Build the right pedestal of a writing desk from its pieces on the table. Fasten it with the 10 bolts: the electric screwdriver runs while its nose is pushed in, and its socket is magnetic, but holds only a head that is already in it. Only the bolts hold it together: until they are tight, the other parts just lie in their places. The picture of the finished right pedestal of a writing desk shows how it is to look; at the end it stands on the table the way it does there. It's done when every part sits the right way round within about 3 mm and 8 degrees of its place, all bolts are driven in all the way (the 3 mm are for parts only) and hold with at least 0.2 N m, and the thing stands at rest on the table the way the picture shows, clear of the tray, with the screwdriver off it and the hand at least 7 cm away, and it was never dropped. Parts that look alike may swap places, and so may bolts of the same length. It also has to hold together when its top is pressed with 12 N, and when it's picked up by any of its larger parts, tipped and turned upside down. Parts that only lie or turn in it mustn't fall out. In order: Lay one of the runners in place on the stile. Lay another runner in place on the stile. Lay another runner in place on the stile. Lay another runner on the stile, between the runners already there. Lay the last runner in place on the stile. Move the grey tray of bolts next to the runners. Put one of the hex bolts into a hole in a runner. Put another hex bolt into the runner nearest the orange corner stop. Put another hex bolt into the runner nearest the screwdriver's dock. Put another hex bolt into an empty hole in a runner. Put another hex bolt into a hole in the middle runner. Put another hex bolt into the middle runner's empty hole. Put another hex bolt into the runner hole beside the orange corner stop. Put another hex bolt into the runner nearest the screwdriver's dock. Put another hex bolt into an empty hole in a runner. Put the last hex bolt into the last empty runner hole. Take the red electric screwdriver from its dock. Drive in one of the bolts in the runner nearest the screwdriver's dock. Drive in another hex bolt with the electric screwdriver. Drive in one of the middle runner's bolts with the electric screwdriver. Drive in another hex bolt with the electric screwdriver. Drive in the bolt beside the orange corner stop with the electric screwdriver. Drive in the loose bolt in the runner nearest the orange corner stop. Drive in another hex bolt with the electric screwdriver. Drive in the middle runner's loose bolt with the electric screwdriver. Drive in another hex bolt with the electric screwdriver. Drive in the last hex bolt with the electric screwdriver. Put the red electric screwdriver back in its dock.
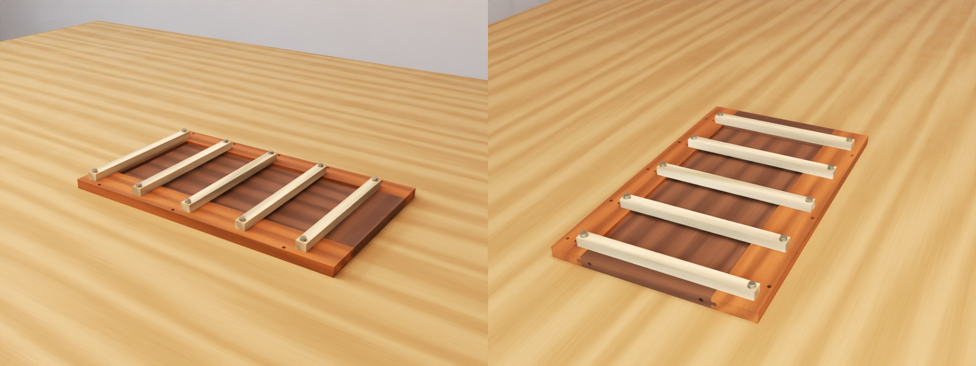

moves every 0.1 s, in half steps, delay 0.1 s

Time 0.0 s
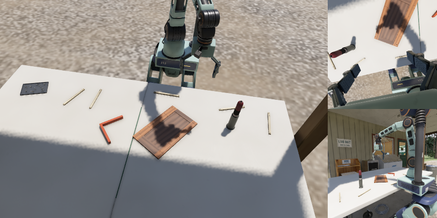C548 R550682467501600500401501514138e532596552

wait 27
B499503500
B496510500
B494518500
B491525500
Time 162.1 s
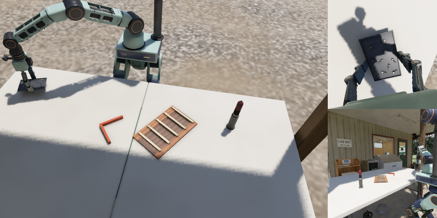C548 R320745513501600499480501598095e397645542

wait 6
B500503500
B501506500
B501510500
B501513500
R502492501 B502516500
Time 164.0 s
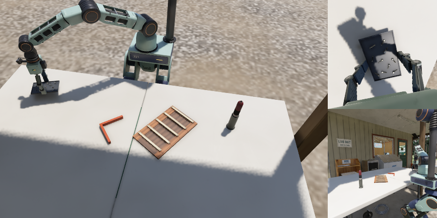C548 R342745507501600499480501598095e420644536

B504537500
B504537500
B504538500
B504539500
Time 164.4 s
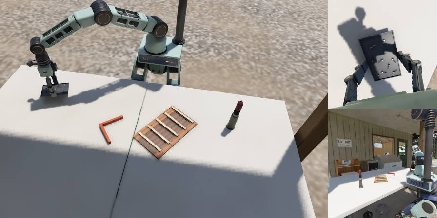C548 R357745503501600499480501598095e435644532

B504539500
B504539500
B504539500
B504538500
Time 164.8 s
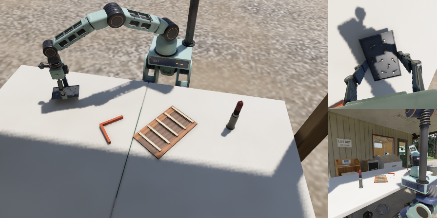C548 R374745499501600499480501598095e452644528

B504538500
B504536500
B504535500
B504533500
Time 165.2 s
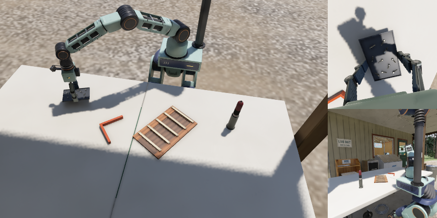C548 R390745494501600499480501598095e468644523

B504531500
B503530500
B503527500
B502524500
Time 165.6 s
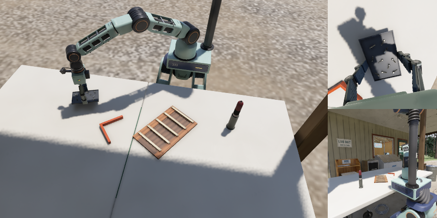C548 R403745490501600499480501598095e481644519

B502521500
B502519500
B502516500
B501512500
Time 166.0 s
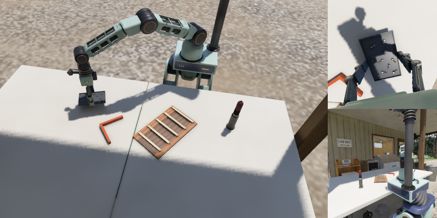C548 R412745488501600499480501598095e490644517

B501509500
B501506499
hold
hold
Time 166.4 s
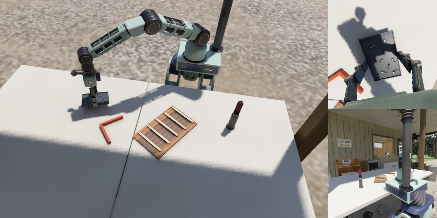C548 R416745487501600499480501598095e494644516

hold
hold
hold
hold
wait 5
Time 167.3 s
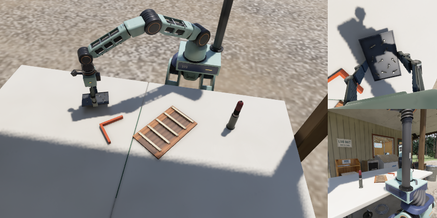C548 R416745487501600499480501598095e494644516

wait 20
R504494500
R511494500500504500500
R522492498500508500500
R532490495500512500500
R546492492500516500500
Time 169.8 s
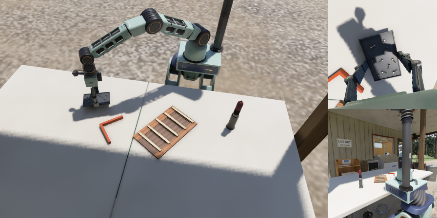C548 R419745487501600499483501598095e496642515

R561494492500522500500
R576494491500526500500
R582492493500528500500
R586492493501530498500
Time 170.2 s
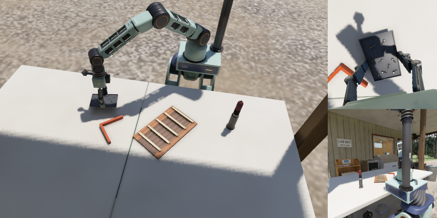C548 R431745485500600499498501600095e504633513

R588492489501532498500
R586494488503532499500
R585494490501530498500
R585494490501530498500
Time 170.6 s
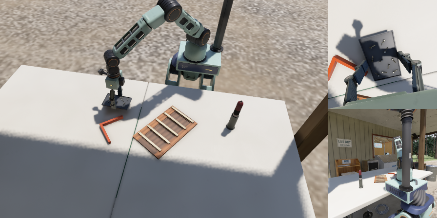C548 R450745483500600499522501597095e517624511

R582494489501530498500
R575498488501528498500
R566500489501524498500
R552504492500518500500
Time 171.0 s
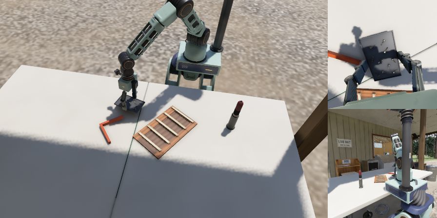C548 R468746481500600499544501590095e528618509

R538510496500512500500
R524512499501508498500
R513514499
R504514500500502500500
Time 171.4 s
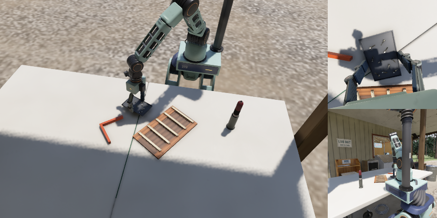C548 R477749480500600499554501584095e532617508

R502512501
R502508501
R500502500
R498498499
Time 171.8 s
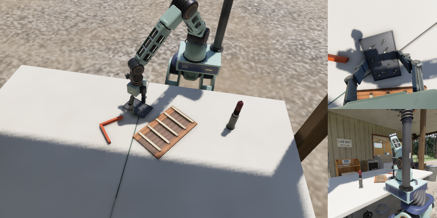C548 R478753480500600499554500584095e531618506

R498496499
R500496500
hold
hold
